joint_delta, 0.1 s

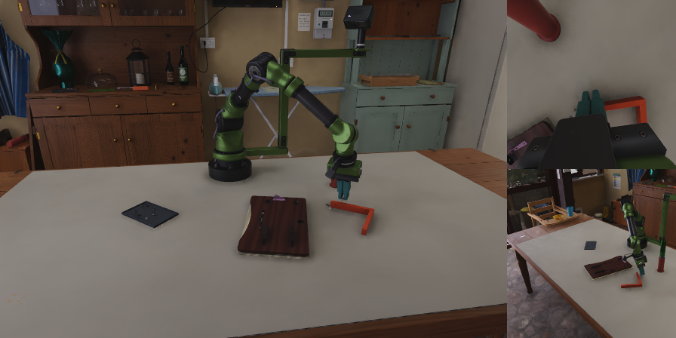R joints -18 45 31 91 -26 61 -113, 325 335 38, -19 15 -97, 59 81 1, 7. Camera 1257 -93 507, -92 14 -36, 15 99 0

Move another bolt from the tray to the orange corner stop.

R502503499501500496499501
